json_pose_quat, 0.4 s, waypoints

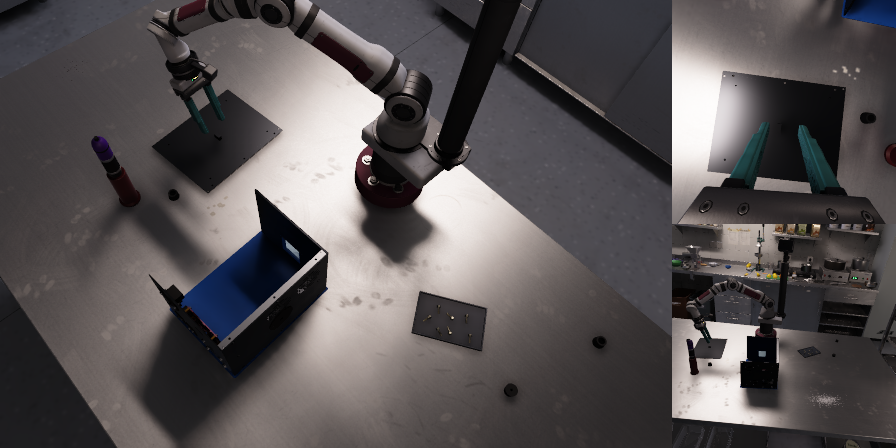R 249 -360 80, -5 33 -94, 99 15 0, 42. Camera 618 413 1078, -35 -33 -88, -73 68 4
{"arm": {"position": [0.249, -0.360, 0.080], "rotation": [0.126, -0.641, -0.749, -0.111], "gripper": 0.042}}

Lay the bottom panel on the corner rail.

{"arm": {"position": [0.244, -0.363, 0.026], "rotation": [0.130, -0.655, -0.736, -0.116]}}
